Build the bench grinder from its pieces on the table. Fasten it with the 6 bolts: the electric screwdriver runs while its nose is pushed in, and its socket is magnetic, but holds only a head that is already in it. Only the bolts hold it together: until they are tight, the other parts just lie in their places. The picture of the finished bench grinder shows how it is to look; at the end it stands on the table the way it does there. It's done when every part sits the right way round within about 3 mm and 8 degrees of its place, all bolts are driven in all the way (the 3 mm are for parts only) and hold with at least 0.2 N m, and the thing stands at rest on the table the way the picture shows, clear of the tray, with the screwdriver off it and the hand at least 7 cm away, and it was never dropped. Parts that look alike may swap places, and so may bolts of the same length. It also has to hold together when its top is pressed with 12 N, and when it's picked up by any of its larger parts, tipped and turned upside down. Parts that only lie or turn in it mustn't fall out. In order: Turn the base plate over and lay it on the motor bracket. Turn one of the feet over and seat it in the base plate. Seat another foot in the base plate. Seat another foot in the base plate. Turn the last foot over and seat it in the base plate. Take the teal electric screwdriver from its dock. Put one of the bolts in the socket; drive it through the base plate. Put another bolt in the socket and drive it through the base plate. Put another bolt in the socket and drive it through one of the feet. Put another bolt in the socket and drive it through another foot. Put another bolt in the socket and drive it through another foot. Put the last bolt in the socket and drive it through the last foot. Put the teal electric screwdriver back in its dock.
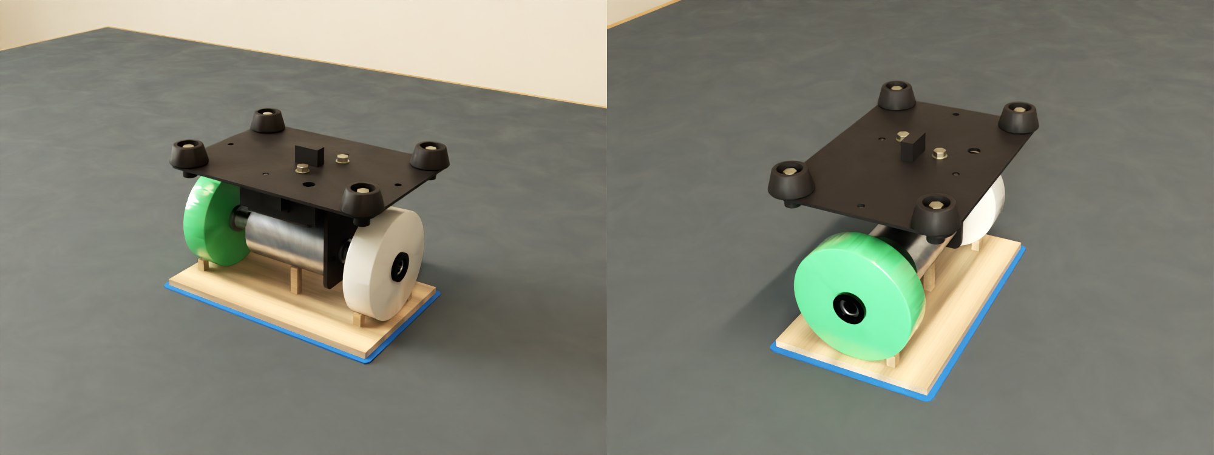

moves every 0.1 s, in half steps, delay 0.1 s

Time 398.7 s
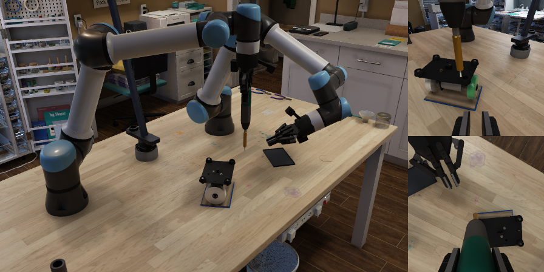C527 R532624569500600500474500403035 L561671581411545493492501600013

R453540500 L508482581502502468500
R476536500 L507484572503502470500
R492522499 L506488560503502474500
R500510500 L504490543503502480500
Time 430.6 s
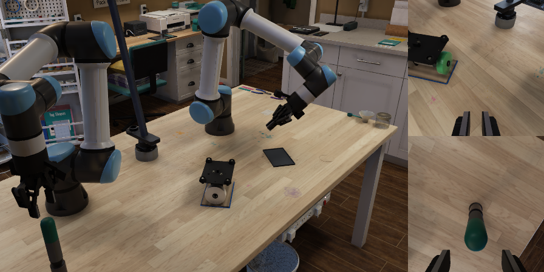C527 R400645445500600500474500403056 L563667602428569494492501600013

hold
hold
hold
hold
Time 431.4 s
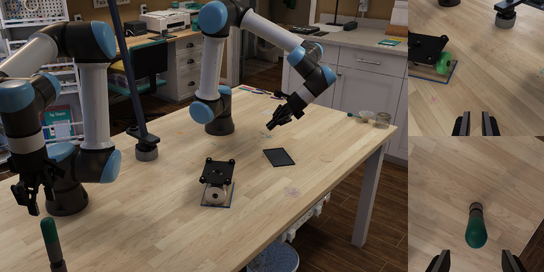C527 R400644445500600500474500403056 L563667602428569494492501600013

hold
hold
hold
hold
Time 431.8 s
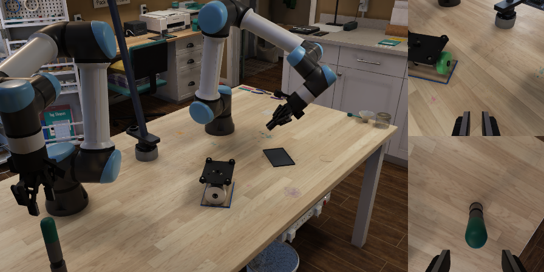C527 R400644445500600500474500403056 L563667602428569494492501600013

done
